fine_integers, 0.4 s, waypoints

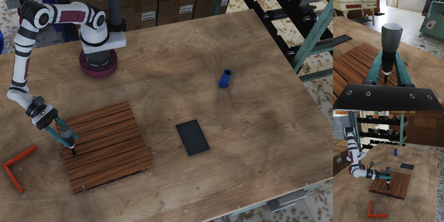R 444 -184 169, 78 54 -30, 57 -82 0, 29. Camera 1003 -117 1210, -47 24 -85, 32 94 8
44352,-18422,16860,-21816,-6774,-15951,2899

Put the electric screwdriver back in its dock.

44341,-18424,16919,-21804,-6757,-15951,0
